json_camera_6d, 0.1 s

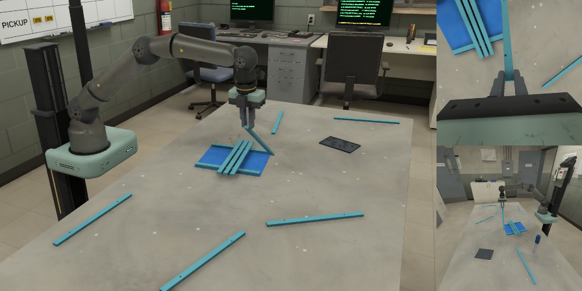R 99 -72 1297, 8 86 50, 86 20 -48, 17. Base. Camera 725, -2 -91 -42
{"arm": {"position": [0.099, -0.072, 1.297], "rotation": [0.511, -0.470, 0.720, 0.856, 0.200, -0.477], "gripper": 0.017}, "base": [0.000, 0.000, 0.000]}

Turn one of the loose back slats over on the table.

{"arm": {"position": [0.084, -0.088, 1.284], "rotation": [0.399, -0.417, 0.817, 0.916, 0.151, -0.371], "gripper": 0.013}, "base": [0.000, 0.000, 0.000]}
